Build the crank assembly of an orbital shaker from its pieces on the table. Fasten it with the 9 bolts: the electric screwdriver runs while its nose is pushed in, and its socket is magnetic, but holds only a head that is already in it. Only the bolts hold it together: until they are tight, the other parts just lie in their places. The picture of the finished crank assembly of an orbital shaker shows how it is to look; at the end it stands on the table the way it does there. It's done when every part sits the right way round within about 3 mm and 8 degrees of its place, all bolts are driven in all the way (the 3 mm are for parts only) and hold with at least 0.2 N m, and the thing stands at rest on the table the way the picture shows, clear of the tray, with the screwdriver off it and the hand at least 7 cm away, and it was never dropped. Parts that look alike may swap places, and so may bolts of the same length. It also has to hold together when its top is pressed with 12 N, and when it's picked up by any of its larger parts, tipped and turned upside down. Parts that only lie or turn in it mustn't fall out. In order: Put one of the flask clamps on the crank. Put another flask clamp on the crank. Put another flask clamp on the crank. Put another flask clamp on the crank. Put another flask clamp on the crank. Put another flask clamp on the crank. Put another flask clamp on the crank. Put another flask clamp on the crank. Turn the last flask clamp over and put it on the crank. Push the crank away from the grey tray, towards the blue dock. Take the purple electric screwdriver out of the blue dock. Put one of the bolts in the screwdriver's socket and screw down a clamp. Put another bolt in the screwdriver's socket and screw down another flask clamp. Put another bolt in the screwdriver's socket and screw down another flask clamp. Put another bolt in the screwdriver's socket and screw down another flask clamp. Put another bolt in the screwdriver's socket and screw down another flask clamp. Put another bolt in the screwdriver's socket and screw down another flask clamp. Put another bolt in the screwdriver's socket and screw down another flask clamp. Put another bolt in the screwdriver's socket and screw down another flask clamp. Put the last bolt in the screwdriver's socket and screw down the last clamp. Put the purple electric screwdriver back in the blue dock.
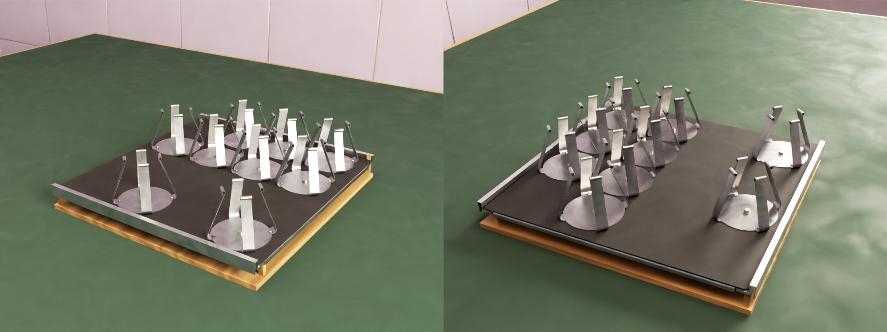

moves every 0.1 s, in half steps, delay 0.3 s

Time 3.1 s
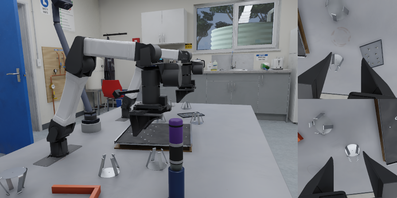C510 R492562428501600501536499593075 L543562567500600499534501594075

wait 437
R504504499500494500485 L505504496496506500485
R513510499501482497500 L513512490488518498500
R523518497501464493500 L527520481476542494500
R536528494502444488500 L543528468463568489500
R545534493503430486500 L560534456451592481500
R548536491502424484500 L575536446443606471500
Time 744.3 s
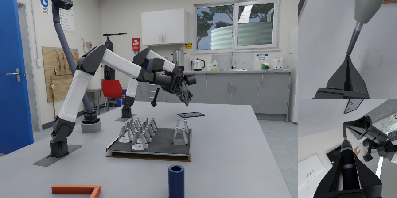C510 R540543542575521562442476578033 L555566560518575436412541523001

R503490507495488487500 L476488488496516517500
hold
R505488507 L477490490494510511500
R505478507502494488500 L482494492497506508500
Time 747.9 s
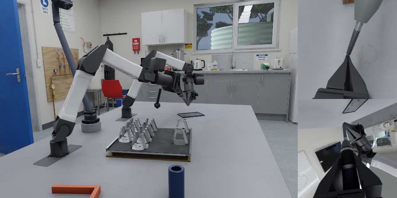C510 R540542542569519570431490571033 L555565559497582442414527543001

R509470507 L488498498500504506500
R509470507 L488500498
hold
hold
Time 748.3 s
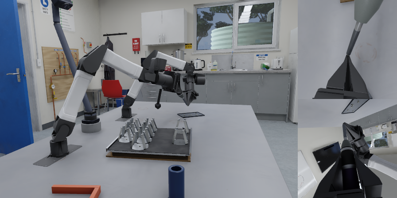C510 R540542542568519571429492570033 L555566560495583445414525545001

R509470505506498487500
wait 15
R507472508 L488496496
R505478507504498490500 L484494493496502506500
R503484507503498492500 L482490492492502507500
R504488505504500494500 L480488489488498507500
R503490503506504498500 L480484487484496504500
R505488502508508499500 L481482486483492500500
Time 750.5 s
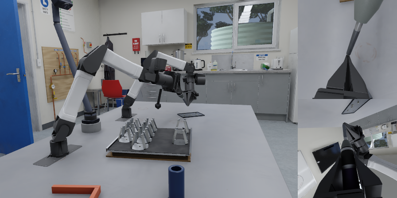C510 R540542542567519571429492569033 L555566560494583445414524546001

R508484503511510500500 L485478484480490497500
R509482501511512500500 L491476482479488496500
R511480500511514500500 L494474481477486496500
R513480499511516500500 L496474480474486495500
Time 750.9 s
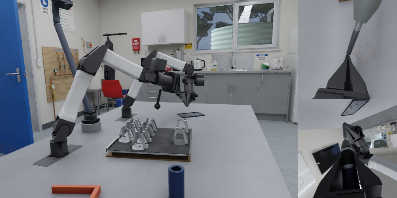C510 R539543543566521572428490569033 L553567560495583444414524545001

R510480498512516502500 L496474480474486495500
R510480498512516502500 L494472481474488495500
R510478498512516502500 L494472479474488493500
R510478498512516502500 L494472479474488493500
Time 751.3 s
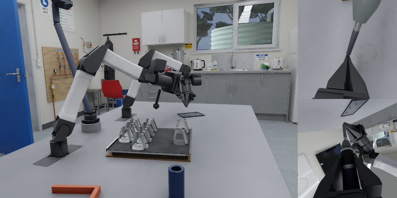C510 R539544543568521570431486571033 L553567561502582442413529539001

R510478498512516502500 L494472479474488493500
R510478498512516502500 L494472479474490493500
R511478500512516502500 L494470479474490493500
R511478500512516502500 L494470479474490493500
